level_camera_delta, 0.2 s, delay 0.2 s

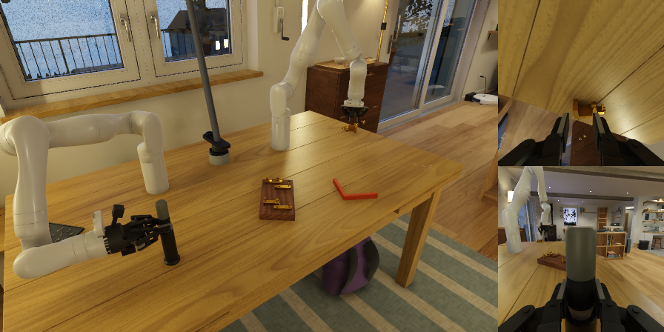R -259 550 682, 91 -1 42, 42 -1 -91, 31. L 530 566 1543, 17 90 39, -92 0 39, 30. Camera 687, -1 48 88, 100 3 0

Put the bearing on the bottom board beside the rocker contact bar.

R500500500500500500490 L534515546509490497500
